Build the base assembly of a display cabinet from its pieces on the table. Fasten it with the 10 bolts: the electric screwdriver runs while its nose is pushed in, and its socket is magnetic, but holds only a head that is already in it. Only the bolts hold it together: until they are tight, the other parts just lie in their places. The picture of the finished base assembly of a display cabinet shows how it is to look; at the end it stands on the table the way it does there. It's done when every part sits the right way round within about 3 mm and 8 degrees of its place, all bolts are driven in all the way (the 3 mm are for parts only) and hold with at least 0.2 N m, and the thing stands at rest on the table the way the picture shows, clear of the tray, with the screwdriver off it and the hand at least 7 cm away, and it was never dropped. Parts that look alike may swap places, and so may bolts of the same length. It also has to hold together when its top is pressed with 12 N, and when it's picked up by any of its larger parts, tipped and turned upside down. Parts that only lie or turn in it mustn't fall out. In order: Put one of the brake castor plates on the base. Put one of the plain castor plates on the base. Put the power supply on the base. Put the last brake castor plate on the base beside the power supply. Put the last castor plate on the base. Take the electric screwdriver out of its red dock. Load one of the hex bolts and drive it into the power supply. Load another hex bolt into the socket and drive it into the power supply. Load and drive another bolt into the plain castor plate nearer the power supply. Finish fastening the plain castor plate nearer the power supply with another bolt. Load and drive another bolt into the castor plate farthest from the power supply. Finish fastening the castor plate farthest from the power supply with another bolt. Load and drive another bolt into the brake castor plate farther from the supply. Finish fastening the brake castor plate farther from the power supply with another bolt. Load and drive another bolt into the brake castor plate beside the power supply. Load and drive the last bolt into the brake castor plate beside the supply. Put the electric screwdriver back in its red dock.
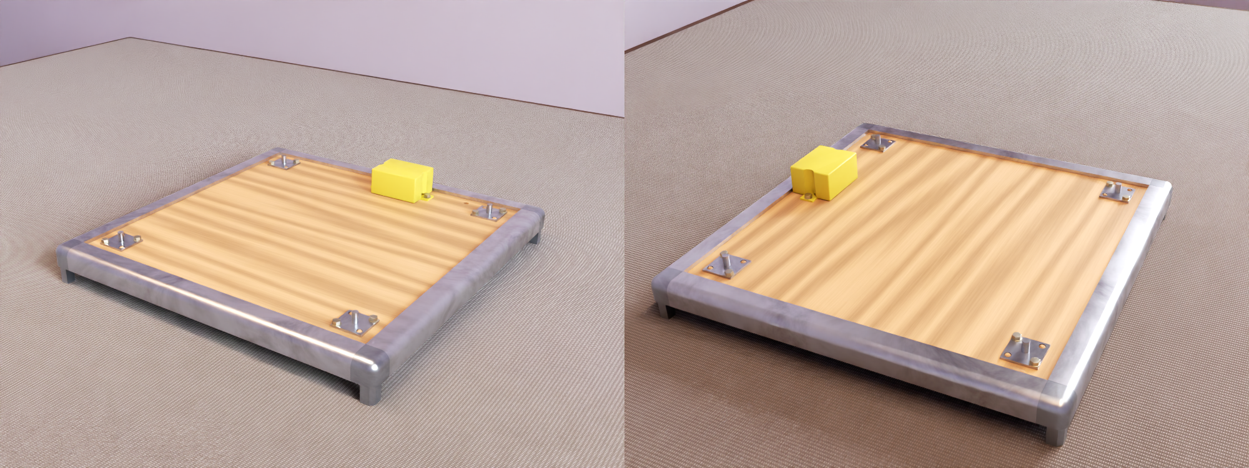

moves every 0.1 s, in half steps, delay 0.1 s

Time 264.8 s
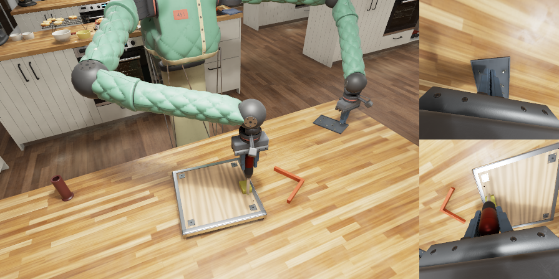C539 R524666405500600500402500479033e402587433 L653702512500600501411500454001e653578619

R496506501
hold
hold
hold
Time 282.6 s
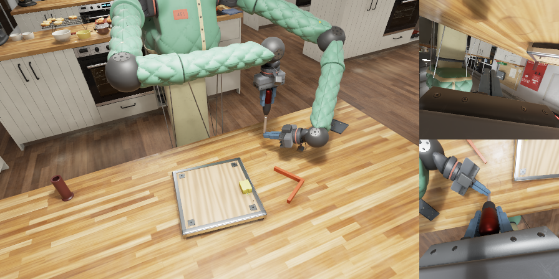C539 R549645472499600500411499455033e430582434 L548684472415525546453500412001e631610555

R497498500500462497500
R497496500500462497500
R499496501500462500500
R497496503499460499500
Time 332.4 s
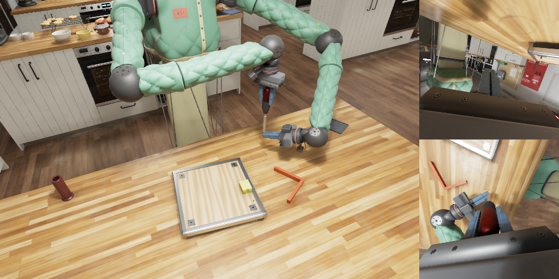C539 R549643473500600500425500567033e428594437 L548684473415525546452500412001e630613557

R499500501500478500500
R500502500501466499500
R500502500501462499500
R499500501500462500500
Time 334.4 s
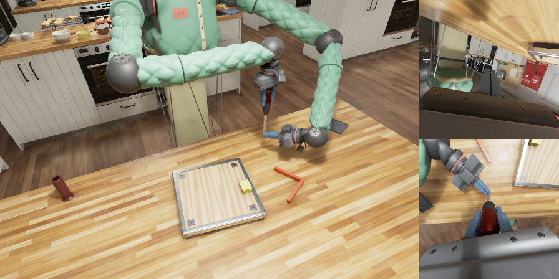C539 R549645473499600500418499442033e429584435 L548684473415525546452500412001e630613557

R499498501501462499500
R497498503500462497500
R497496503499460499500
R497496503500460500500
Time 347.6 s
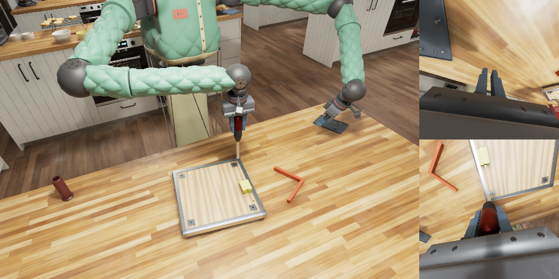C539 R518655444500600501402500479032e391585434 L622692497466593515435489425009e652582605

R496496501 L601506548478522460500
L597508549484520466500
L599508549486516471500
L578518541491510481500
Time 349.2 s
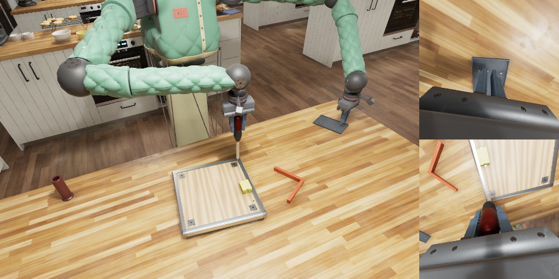C539 R517655444500600501402500478032e391585434 L653700511500600502420501440009e652578620

hold
hold
hold
hold
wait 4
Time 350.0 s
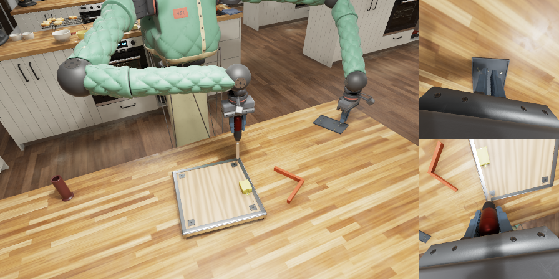C539 R517655444500600501402500478032e391585434 L653700511500600501420501440009e652578620

hold
hold
hold
hold
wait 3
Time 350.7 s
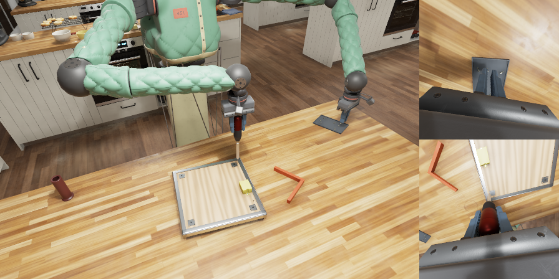C539 R517655444500600501402500478032e391585434 L653700511500600501420501440009e652578620

hold
hold
hold
hold
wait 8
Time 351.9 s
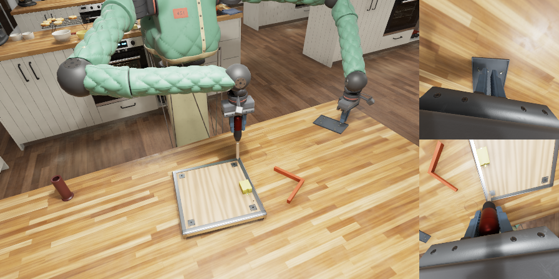C539 R517655444500600501402500478032e391585434 L653700511500600501420501440009e652578620

R494508500497502500500 L498508504500486500500
R492526500 L501530507500464500500
R492536500 L500542508500460500500
R494530500 L500538506500476500500
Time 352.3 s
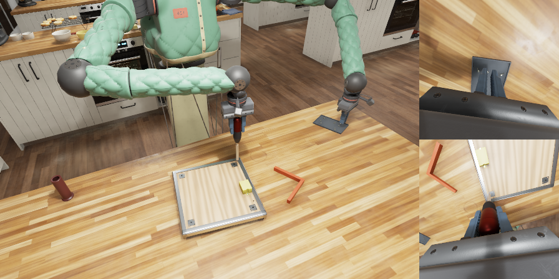C539 R517659444500600500402500479032e391588434 L654705512500600502431501428009e652580619

R497516500500500500500 L500524503
R496504501 L498510504500498500500
L497498503
hold
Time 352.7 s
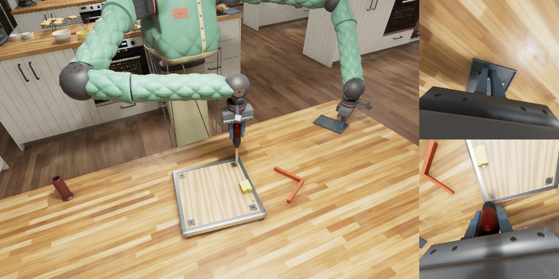C539 R516663444500600500402500479032e391589435 L654710512499600502436501423009e652582618

hold
hold
hold
R499496501
hold
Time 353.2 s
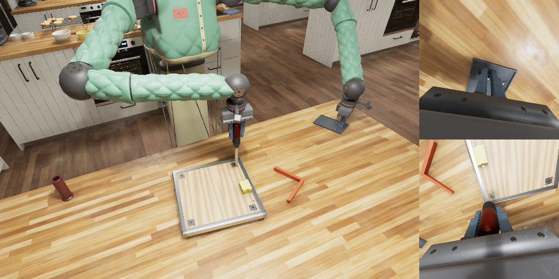C539 R516663444500600500402500479032e391589435 L654710512499600502436501423009e652582618

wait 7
L499498501
hold
hold
L499498501499500499497
hold
L497498503500500500497
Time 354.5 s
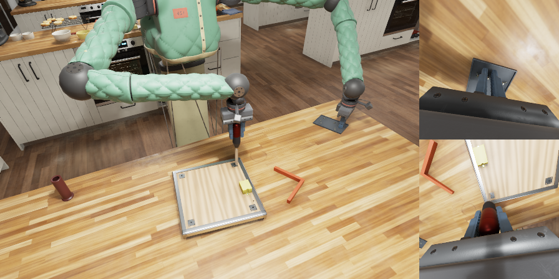C539 R516663444500600500402500479032e391589435 L654710512500600501436501423002e652582618

hold
hold
L499498501500500500508
hold
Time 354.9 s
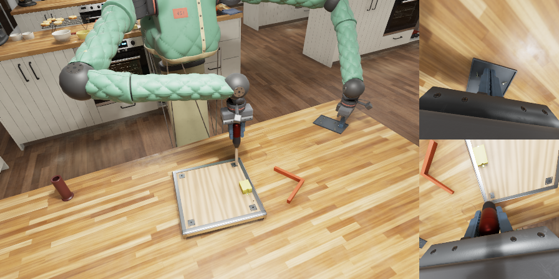C539 R516663444500600500402500479032e391589435 L654710513500600501436501423001e652582618

hold
hold
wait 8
L499494501500500500492
L497482503
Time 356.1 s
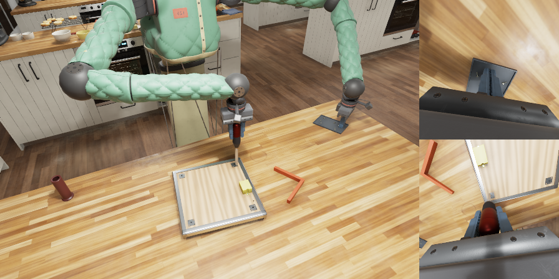C539 R516663444500600500402500479032e391589435 L654710513499600501436500423002e652582618

L499470501
L499460501
L499460501
L499474501
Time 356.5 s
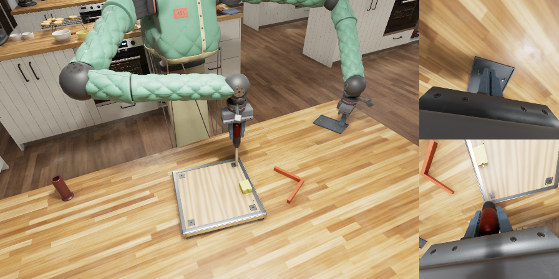C539 R516663444500600500402500479032e391589435 L654704513499600501436500423002e652579621

hold
hold
hold
hold
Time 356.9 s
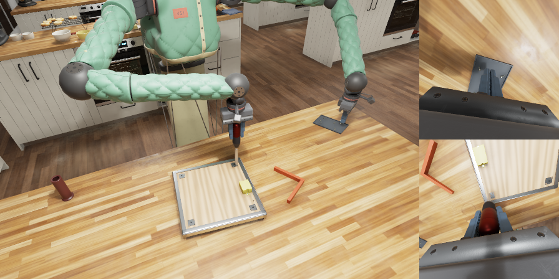C539 R516663444500600500402500479032e391589435 L654702513499600501436500423001e652579621

hold
hold
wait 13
R499498501
R499502501
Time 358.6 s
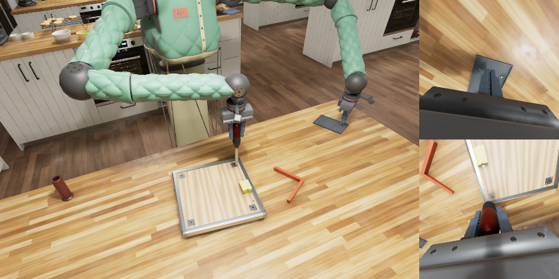C539 R516663444500600500402500479032e391589435 L654702513499600501436500423001e652579621

R499502501
R497500500
hold
R499498501
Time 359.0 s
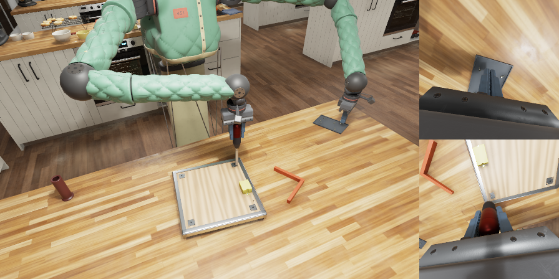C539 R517664444500600500402500479032e391590435 L654702513499600501436500423001e652579621

hold
hold
R497498503
hold
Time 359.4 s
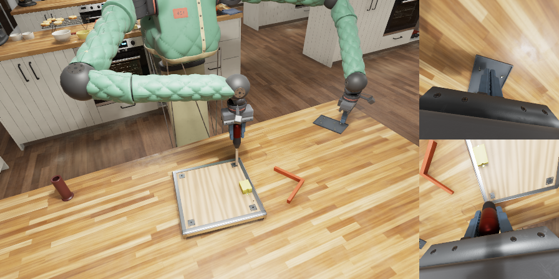C539 R517664444499600500402499479032e391590435 L654703513499600501436500423001e652579621

R496498504
R494496503
hold
R494498500
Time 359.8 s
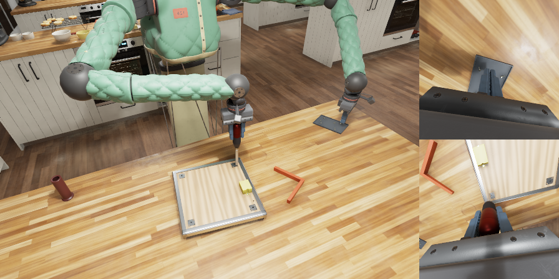C539 R516664444500600500402500479032e391590435 L654703513499600501436500423001e652579621

R496498498
R497496497
R499496499
R501496501
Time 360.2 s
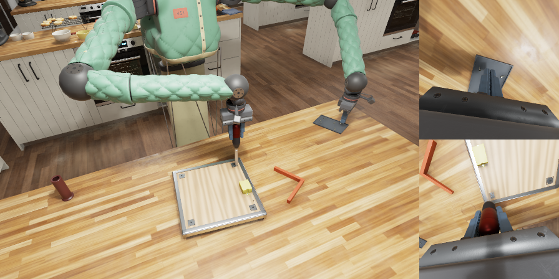C539 R516664443500600500402500479032e391590435 L654702513499600501436500423001e652579621

R500498503
hold
hold
hold
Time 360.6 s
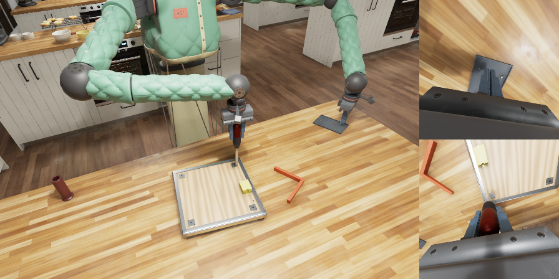C539 R516664444500600500402500479032e391590435 L654702513499600501436500423001e652579621

hold
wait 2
Re508530506
Le500502480
R497496503
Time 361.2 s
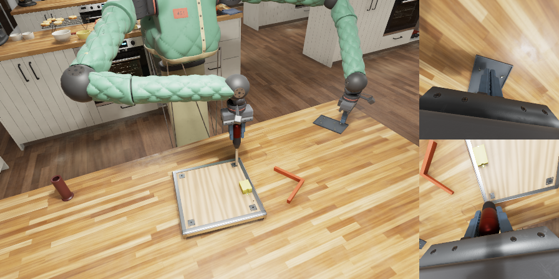C539 R516664444500600499402500479032e391593435 L654703513499600501436500423001e652579621

hold
hold
hold
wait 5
R499498499
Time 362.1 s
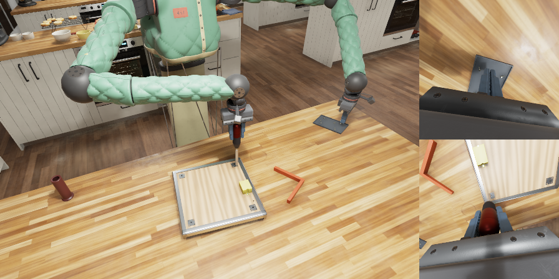C539 R516664444500600500402500479032e391592436 L654702513499600501436500423001e652578621

hold
R500496500
R500496503
R498498504
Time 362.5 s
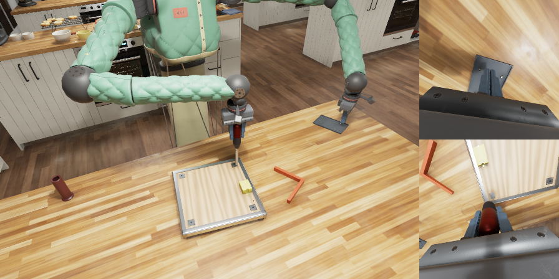C539 R517664443500600500402500479032e391592435 L654703513499600501436500423001e652578620

R497498506
R494496506
hold
R493496501
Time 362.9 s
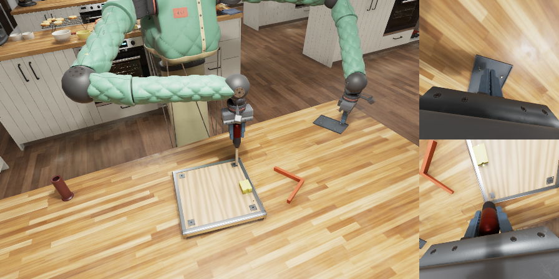C539 R516664444500600500402500479032e391593436 L654703513499600501436500423001e652578621

hold
R494498500
R496498498
R497498497
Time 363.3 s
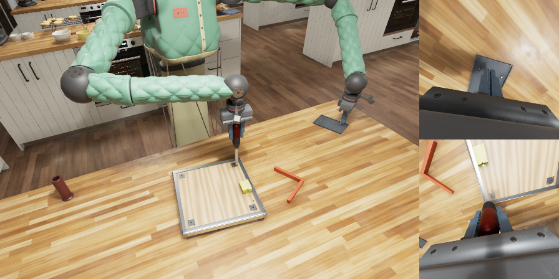C539 R516664444501600500402501479032e390593436 L654702513499600501436500423001e652578621

R499496496
R500496497
R500496500
R500496503
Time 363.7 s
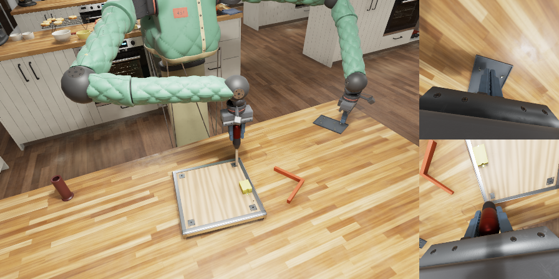C539 R516664443500600500402500479032e391593436 L654703513499600501436500423001e652578621

R501496504
R500498506
hold
R494498503
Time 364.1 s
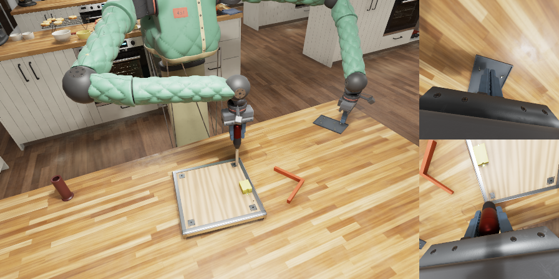C539 R517664444500600500402499479032e391593436 L654702513499600501436500423001e652578621

R493498498
hold
hold
hold
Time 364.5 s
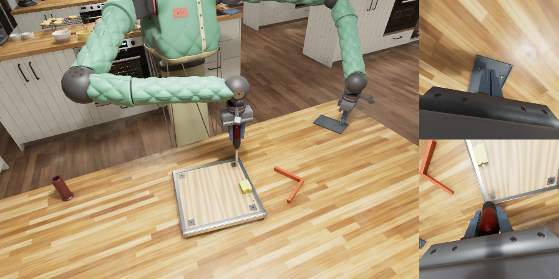C539 R516665444500600500402500479032e390593436 L654702513499600501436500423001e652578621

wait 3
Re513524505
hold
R497498503
hold
